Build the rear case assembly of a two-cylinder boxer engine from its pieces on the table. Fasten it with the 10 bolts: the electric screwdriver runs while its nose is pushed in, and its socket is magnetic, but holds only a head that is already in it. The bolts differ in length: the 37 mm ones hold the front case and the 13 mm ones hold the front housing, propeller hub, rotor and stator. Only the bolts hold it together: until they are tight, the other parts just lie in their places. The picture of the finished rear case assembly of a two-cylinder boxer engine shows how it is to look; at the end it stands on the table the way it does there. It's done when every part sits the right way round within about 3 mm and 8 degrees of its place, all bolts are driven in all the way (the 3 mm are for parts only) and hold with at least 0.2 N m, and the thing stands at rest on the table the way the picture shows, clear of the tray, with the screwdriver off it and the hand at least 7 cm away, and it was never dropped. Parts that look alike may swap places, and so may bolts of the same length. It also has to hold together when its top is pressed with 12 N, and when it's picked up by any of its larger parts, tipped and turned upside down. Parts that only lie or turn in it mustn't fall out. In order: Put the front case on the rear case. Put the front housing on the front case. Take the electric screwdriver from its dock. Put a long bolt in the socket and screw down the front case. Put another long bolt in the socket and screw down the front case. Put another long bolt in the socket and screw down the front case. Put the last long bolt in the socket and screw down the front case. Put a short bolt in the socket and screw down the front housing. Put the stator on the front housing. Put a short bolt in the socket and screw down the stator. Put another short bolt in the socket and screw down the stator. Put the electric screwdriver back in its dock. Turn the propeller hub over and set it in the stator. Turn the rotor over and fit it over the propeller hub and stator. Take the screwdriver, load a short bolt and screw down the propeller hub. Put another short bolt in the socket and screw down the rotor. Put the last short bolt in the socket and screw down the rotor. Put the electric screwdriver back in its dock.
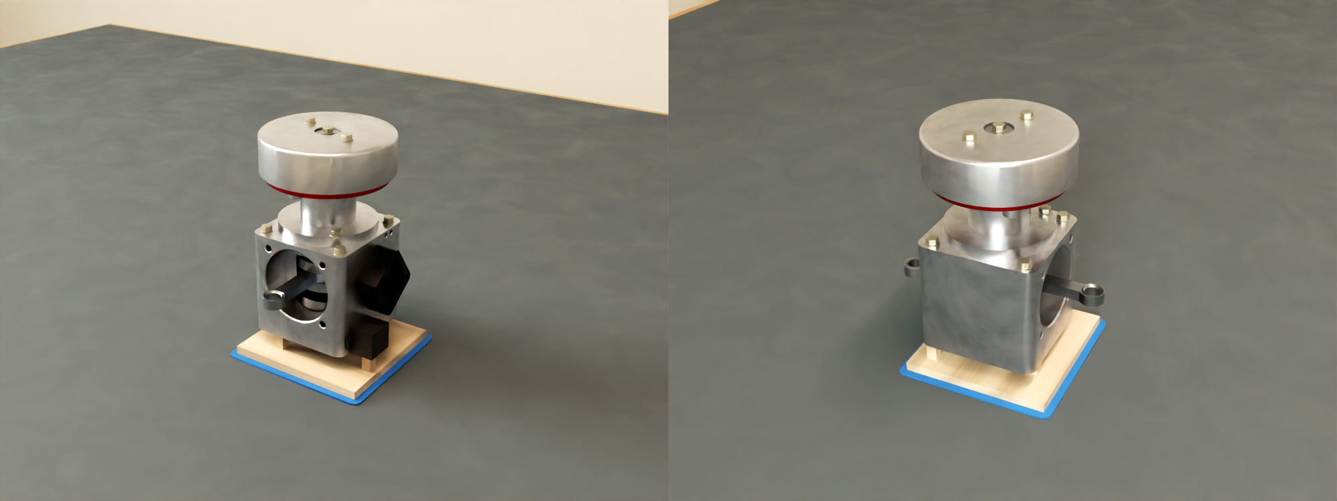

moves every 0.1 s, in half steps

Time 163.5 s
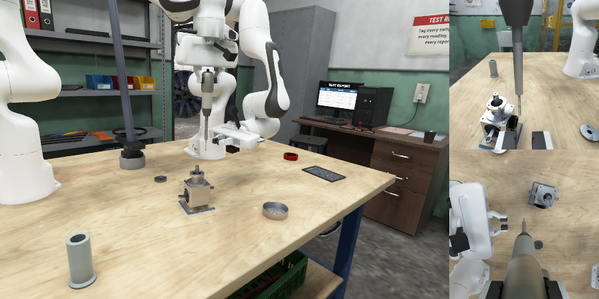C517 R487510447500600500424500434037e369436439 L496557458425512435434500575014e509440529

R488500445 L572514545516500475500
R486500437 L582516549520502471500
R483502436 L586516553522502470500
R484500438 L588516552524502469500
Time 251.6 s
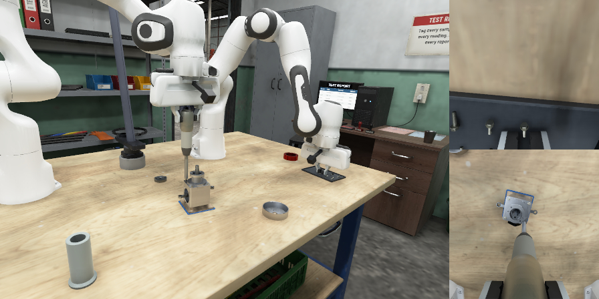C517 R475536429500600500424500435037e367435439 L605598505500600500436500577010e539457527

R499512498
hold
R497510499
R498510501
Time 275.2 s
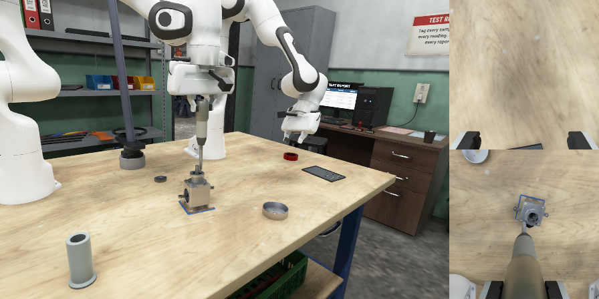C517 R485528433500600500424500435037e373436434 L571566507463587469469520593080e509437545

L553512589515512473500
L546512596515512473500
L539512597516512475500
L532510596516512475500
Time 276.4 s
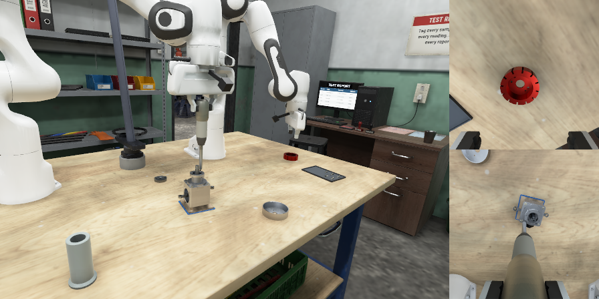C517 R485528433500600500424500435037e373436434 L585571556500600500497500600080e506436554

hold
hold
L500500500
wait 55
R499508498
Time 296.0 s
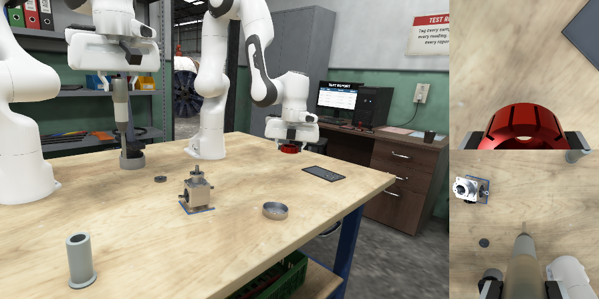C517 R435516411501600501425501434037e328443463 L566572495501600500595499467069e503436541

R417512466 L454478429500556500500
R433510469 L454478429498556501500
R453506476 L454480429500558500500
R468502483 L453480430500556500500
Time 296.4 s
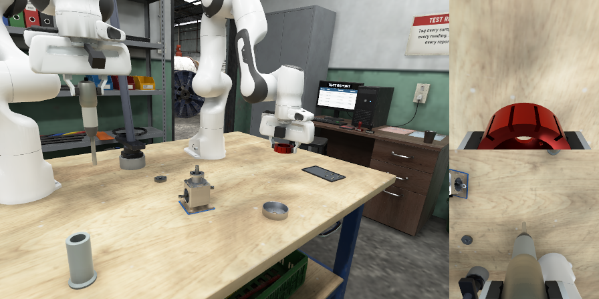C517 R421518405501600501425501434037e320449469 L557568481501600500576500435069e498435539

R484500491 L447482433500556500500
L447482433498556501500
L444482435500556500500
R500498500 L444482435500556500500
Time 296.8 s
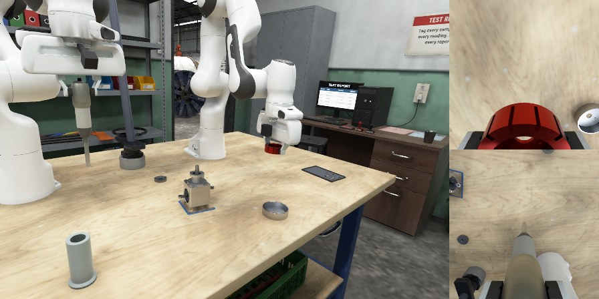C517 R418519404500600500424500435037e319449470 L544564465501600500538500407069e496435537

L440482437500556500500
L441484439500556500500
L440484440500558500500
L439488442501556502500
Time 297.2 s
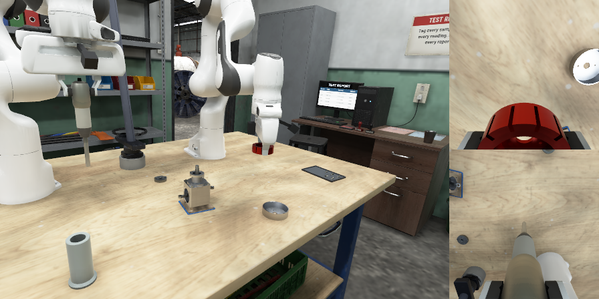C517 R418519404500600500424500435037e319449470 L533561454502600500501500400069e495436535

L436488442499556503500
L437488443498556501500
L433488445500556500500
L431492449500556500500
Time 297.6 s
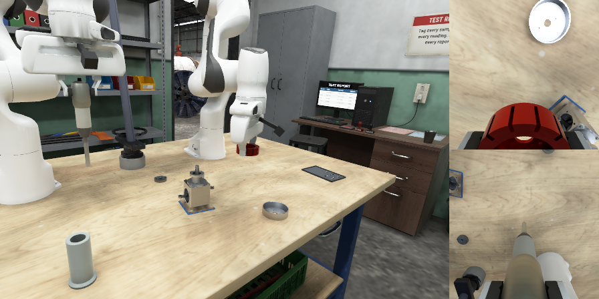C517 R418519404500600500424500435037e319449470 L518559440501600500455501411069e495437531

L428494453500556500500
L428496455500556500500
L423498460500556500500
L421502468500556500500
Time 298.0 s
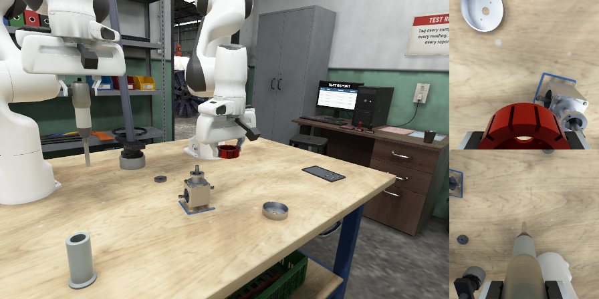C517 R418519404500600500424500435037e319449470 L502559431501600500422501437069e496439526

L421508477498554501500e511510478
L428512485500550500500
L442514493501540502500
L455514497501530502500
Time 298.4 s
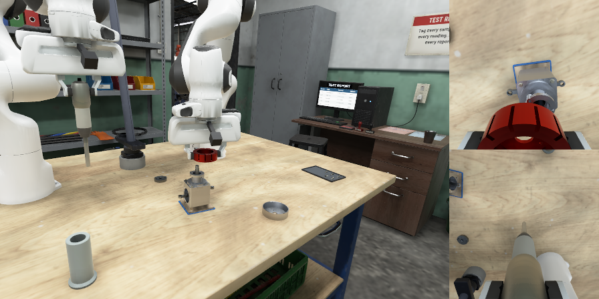C517 R418519404500600500424500435037e319449470 L487561427502600500405502469069e498440521

L472514499498518501500
L487510501498508501500
L497504499
hold
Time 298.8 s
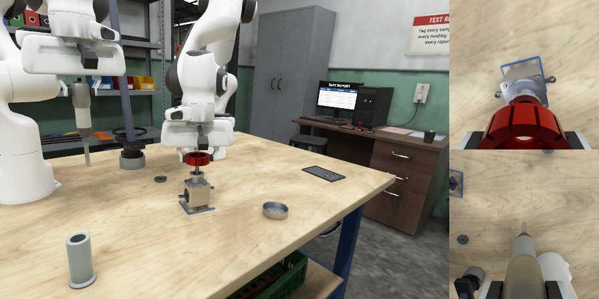C517 R418519404500600500424500435037e319449470 L483564427501600499403501478069e499441519

hold
hold
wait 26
L498500501502502499500
L498504501
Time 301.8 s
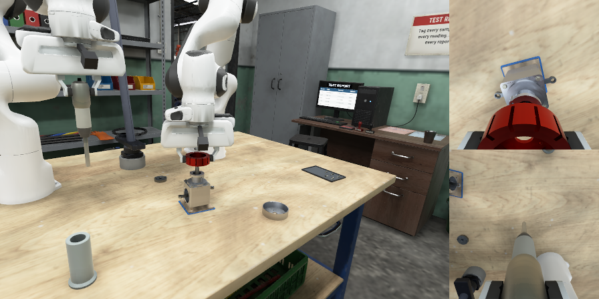C517 R418519404500600500424500435037e319449470 L483564427501600500402501478069e500442519

L500508500
L500508500
L497510499
L497510499
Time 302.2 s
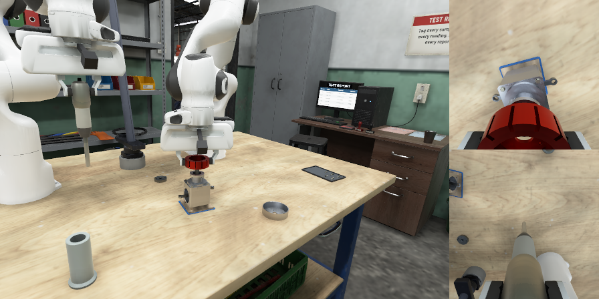C517 R418519404500600500424500435037e319449470 L483566427501600500402501478069e501443518

L500510500
L502508499
L500508500
L500508500
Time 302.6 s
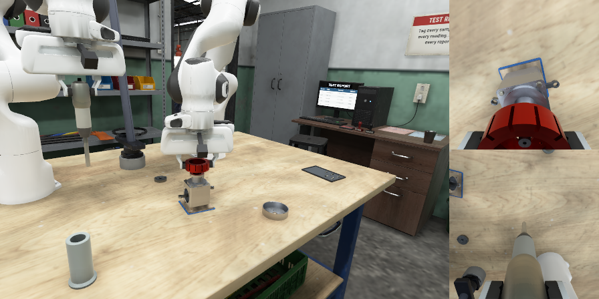C517 R418519404500600500424500435037e319449470 L483568427501600500402501478069e502444516

L500508500
L500506500
L499502498
hold
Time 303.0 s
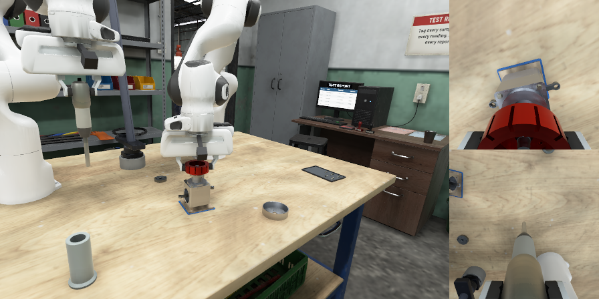C517 R418519404500600500424500435037e319449470 L483570427501600500402501478069e503444515

hold
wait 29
L500502500
L500508500
L500514500499500503500
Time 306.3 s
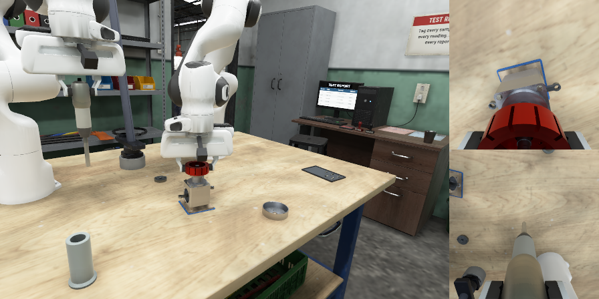C517 R418519404500600500424500435037e319449470 L483571427501600500402501478069e503445514

L500510500
hold
hold
hold
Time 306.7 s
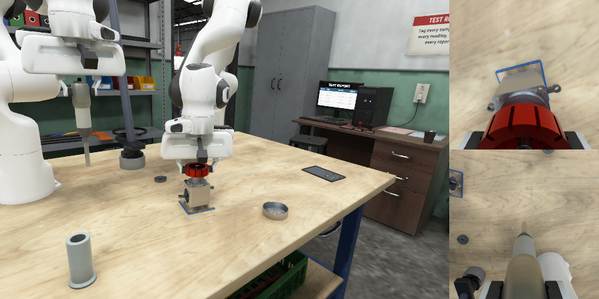C517 R418519404500600500424500435037e319449470 L483572427500600500402500478069e504445514

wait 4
L501500502
L501500502500500500514
hold
hold
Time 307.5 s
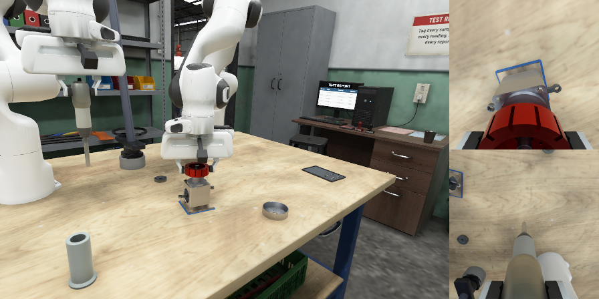C517 R418519404500600500424500435037e319449470 L483572427500600500402500478079e504445514

hold
hold
hold
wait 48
Le522506499
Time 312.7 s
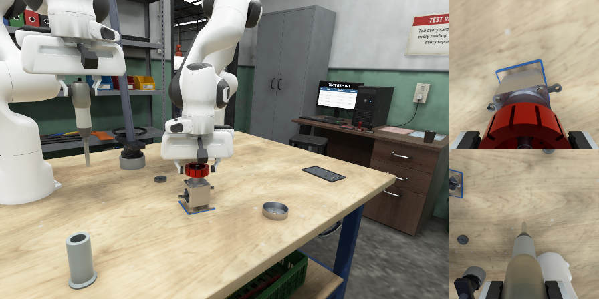C517 R418519404500600500424500435037e319449470 L483572427500600500402500478080e504445514

Le541512500
Le550514500
L500502500e550518500
Le555520500
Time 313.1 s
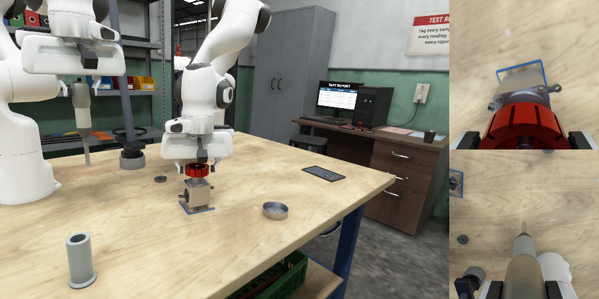C517 R418519404500600500424500435037e319449470 L483572427501600500402501478080e513448514

Le557524501
L500496500e548520504
L499492498
L499482498
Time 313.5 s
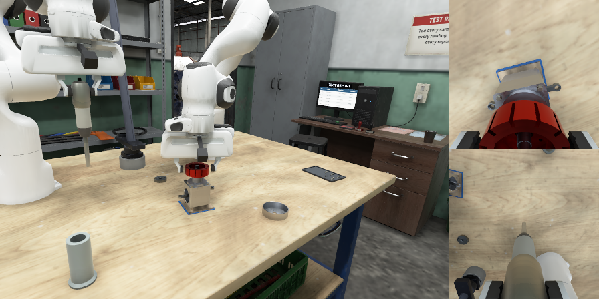C517 R418519404500600500424500435037e319449470 L483571427500600500402500478080e521451515

L500472500
L504460500500498500500
L507452501500494500500
R504498503 L514452504500486500500
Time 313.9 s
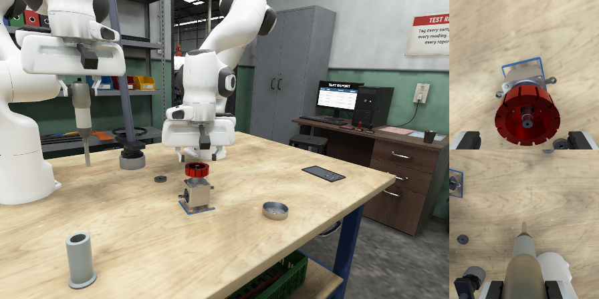C517 R418519403500600500424500435037e319449469 L484563427501600499403500476080e519447520

R512496509 L522458511501476502500
R526494518 L531468519503464501500
R542492527 L541480525502454499500
R560492538 L548488529500446500500
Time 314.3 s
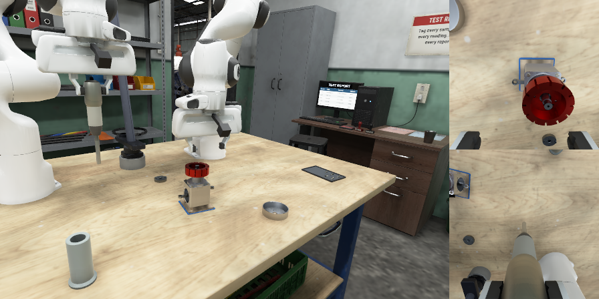C517 R423518407500600500424500435037e321447468 L490556431501600500412500453080e513441528

R574490548 L554494532500442500500
R581488556 L554496532500442500500e477484533
R583486560 L552498533500444500500
R583488560 L553502530501444502500
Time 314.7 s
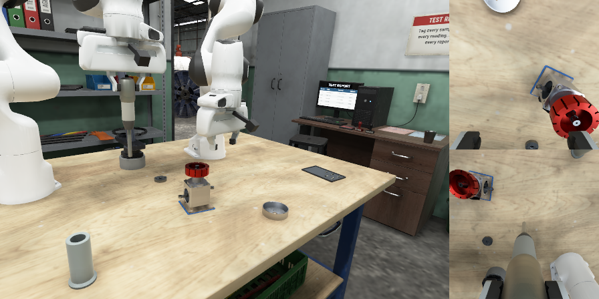C517 R439516418499600500424499435037e330442462 L501555437500600499439499420080e508438535

R584488557e556478478 L551504531501444502500
R584490557 L553504530500442500500
R582488558 L551504531502442499500
R565490549 L540504524502454499500
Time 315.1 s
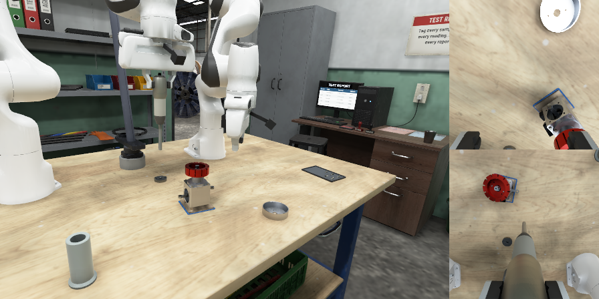C517 R457514430499600500424499435037e343437457 L512556444500600499478499402080e508437540

R537494525 L521502514500478500500e535508517
Le558516518
L500500500e569524517
R499496498 Le570528516
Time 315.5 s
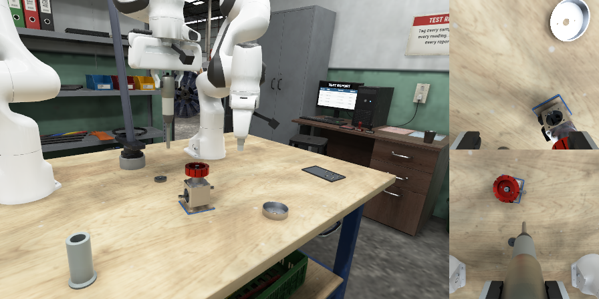C517 R462514434500600500424500434037e346436455 L515556445500600499488499401080e518440544

Le573534517
L501500502502500499460e574540519
R525494516 L516502509500482500460e561534524
R560490538 L537504518500460500460
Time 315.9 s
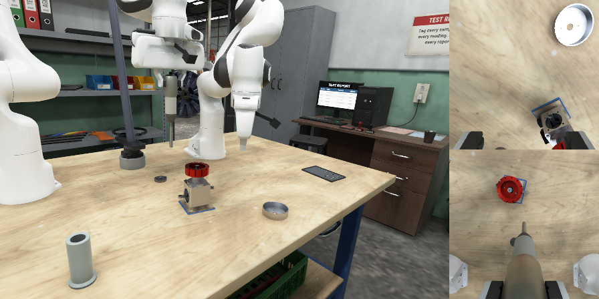C517 R465513436500600500424500435037e347436454 L517556447500600499497499400067e533447549

R582488553 L553506526500446500460
R585486556 L557506528500442500460
R579486553 L556508531500442500468e494496526
R566488546 L551510531500442500500e510506531
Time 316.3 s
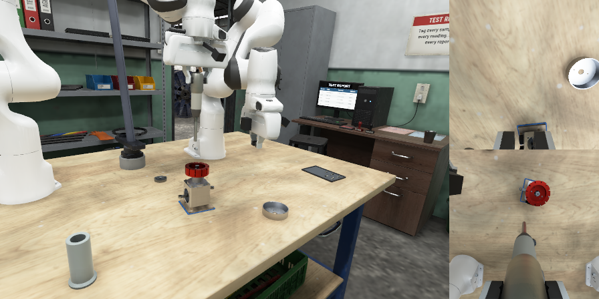C517 R480511446499600500424499435037e363435445 L528557452501600500534499406017e531446554

R549492535 L550510532500442500500
R533494523 L550510532500444500500
R517496511 L551510531500444500500
L553512530500444500500
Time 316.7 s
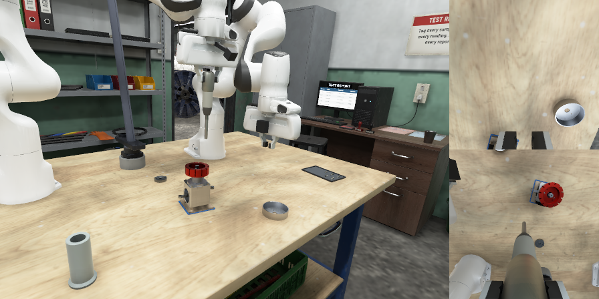C517 R488509451500600500424500435037e370436439 L538560459500600499570499429014e530445558

R501498502 L552514528500444500500
L552514528500444500500
L556512531500442500500e473484488
L556512531500442500500
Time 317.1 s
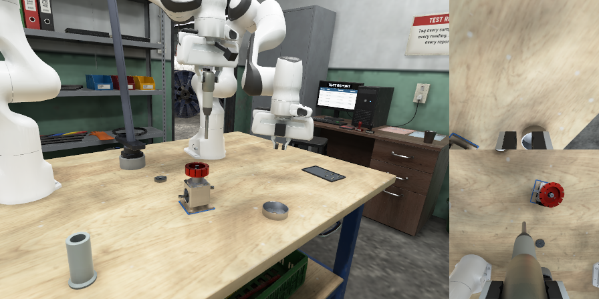C517 R488510451500600500424500435037e370436439 L551563466500600500595500470014e525443557

L553512530500444500500
L552514528500444500500
L551516527500444500500
L552516528500444500500
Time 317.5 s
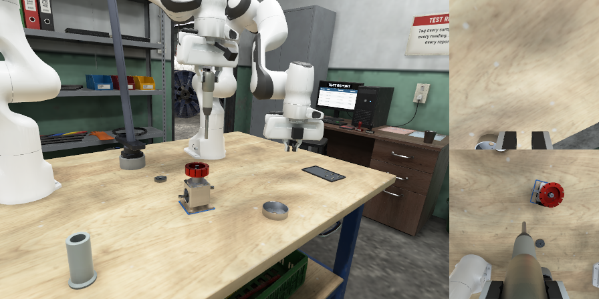C517 R488509451500600500424500435037e370436439 L562566472499600500599501512014e523441554

L553516530499442498500
L551516531501442497500
L550516529502444499500
L551516527500444500500
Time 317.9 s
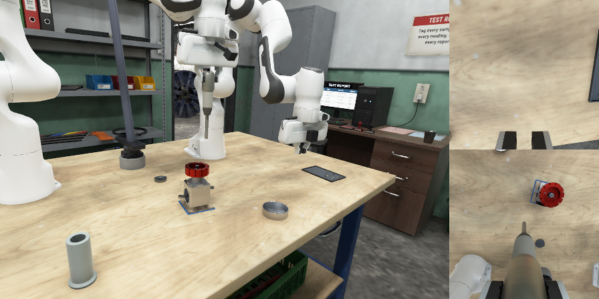C517 R488509451500600500424500435037e370436439 L573569478500600500585500552014e524442551

L551518527500444500500
L551518527500444500500
L551518527500444500500e527516503
L551518527501442497500
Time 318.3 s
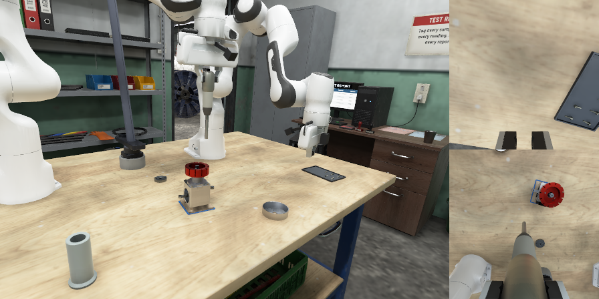C517 R488510451500600500424500435037e370436439 L584573484499600500556501583014e529445552

L549522528501442497500
L549520528500444500500
L549522530500444500500
L548522529500444500500e528518505
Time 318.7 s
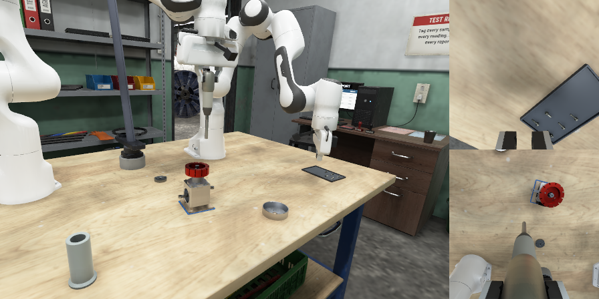C517 R488509451500600500424500435037e370436439 L595578490500600500516500599014e534448551

L545526528500444500500
L547528527499444498500
L543530524501446497500
L541532525502448499500
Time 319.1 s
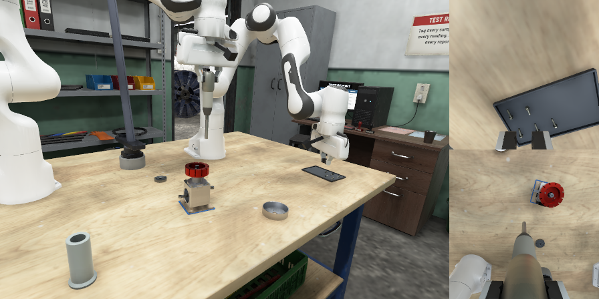C517 R488509451500600500424500435037e370436439 L604584496500600500474500597014e540453551

L534532520500458500500
L526528513500468500500
L515520507499480498500e516516500
L509514504499490498500
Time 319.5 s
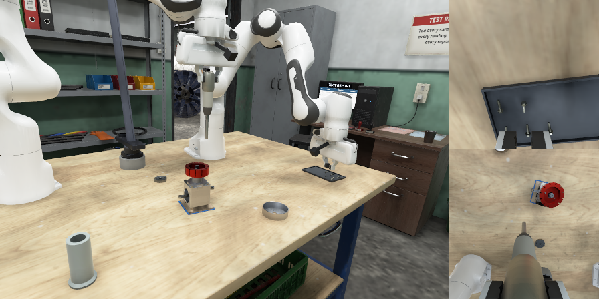C517 R488509451500600500424500435037e370436439 L609589498500600500454500589014e545457550

hold
hold
L500500500
hold
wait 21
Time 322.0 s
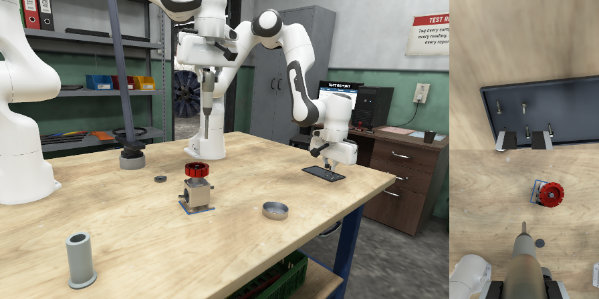C517 R488510451500600500424500435037e370436439 L609590498500600499454500589014e546458550

L500500500500500500496
L500506500
L500512500
L498520501500502500500
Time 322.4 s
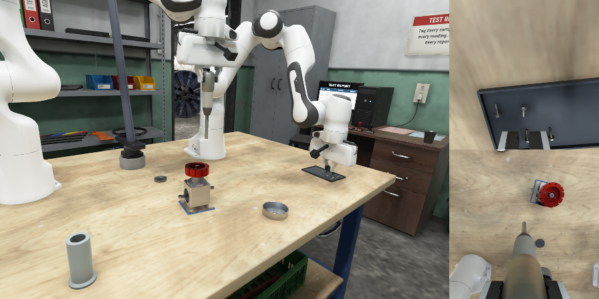C517 R488509451500600500424500435037e370436439 L609592499500600500454500589009e547459550

L500524500502504499500
L500524500
L499520498500502500500
L501514497
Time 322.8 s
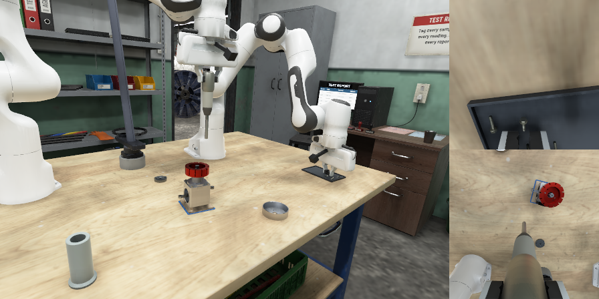C517 R488509451500600500424500435037e370436439 L609596498500600500456500590009e549461549

L499512498
L500508500
hold
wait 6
L500500500500500500491
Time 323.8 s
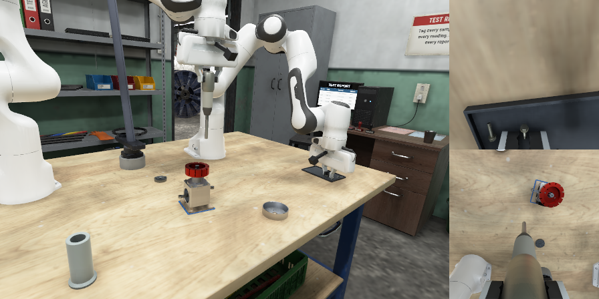C517 R488510451500600500424500435037e370436439 L609598498500600500456500590009e550462549

hold
hold
hold
hold
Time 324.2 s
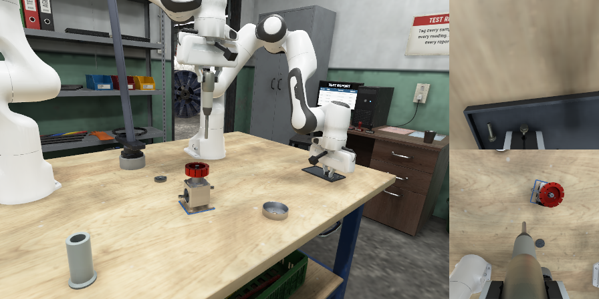C517 R488510451500600500424500435037e370436439 L609598498500600500456500590002e550462549

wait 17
L500498500
L500492500
L496480500498500501500
L485466497496498505500
L470456491492498511500
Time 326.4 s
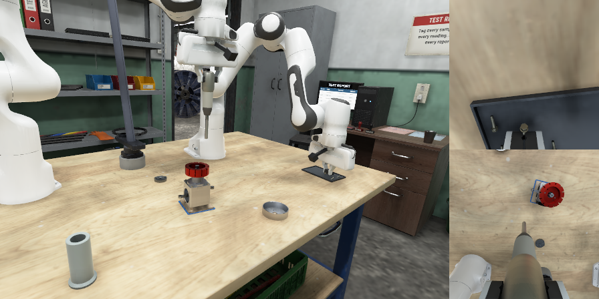C517 R488510451500600500424500435037e370436439 L608594498499600499455501590002e548460550

L453448485486496517500e467468536
L437444480482494521500
R500498500 L421446477479494528500
L410452474478496530500e462474544
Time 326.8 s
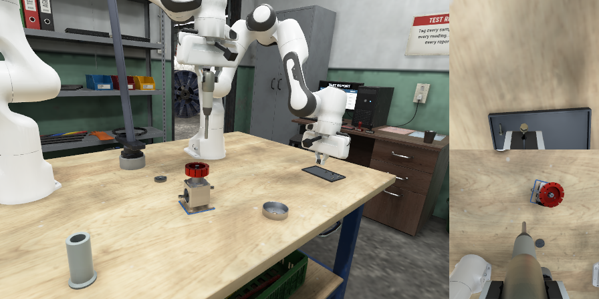C517 R488510451500600500424500435037e370436439 L595583494485598487452505588002e540452557

R500498500 L405458477476494531500
L402462476476494531500
L400468475477494533500e476492547
L398470472477494533500
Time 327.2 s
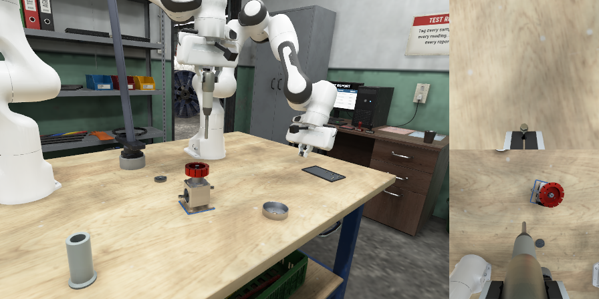C517 R488510451500600500424500435037e370436439 L575575489467590471447508584002e533448566

L398472472477494533500
L398474472477496533500e500518562
L398476472477496533500
L398476472477496533500
